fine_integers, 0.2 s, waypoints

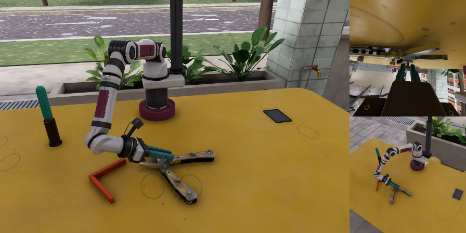R 389 -4 43, -23 85 -48, -97 -26 0, 14. Camera 1041 -95 548, -87 15 -48, 17 99 0
38869,-374,4258,-18003,13793,10665,1353

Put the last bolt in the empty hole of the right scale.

38867,-465,3968,-18027,13821,10659,0
